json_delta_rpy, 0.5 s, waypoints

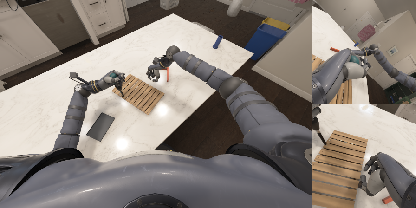R 565 13 65, -37 14 -92, 70 69 -18, 4, tips 18 33 107, 18 61 108, 6 44 74, -10 41 66, -21 39 60. L 455 138 202, -34 -94 4, -94 34 -8, 0, tips 36 -65 102, 20 -37 70, 5 -35 69, -9 -31 66, -22 -29 64. Base. Camera 114 -1 600, 46 -1 -89, -2 -100 0

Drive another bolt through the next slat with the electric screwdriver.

{"right": {"position": {"x": -0.1, "y": -0.1, "z": 0.1}, "thumb": {"thumb_x": 0.0, "thumb_y": 0.2, "thumb_z": 0.3}, "index": {"index_x": 0.5, "index_y": -0.4, "index_z": 0.2}, "middle": {"middle_x": 0.0, "middle_y": 0.0, "middle_z": 0.1}, "ring": {"ring_x": 0.0, "ring_y": 0.0, "ring_z": 0.1}, "little": {"little_x": 0.1, "little_y": 0.0, "little_z": 0.2}}, "left": {"position": {"x": -1.7, "y": -2.6, "z": -6.4}, "rotation": {"roll": 0.4, "pitch": -0.2, "yaw": 0.0}, "thumb": {"thumb_x": -3.0, "thumb_y": -5.0, "thumb_z": -3.0}, "index": {"index_x": 1.4, "index_y": -9.0, "index_z": -14.9}, "middle": {"middle_x": -0.7, "middle_y": -10.5, "middle_z": -11.9}, "ring": {"ring_x": -0.4, "ring_y": -8.9, "ring_z": -16.4}, "little": {"little_x": 0.1, "little_y": -12.0, "little_z": -18.0}}}
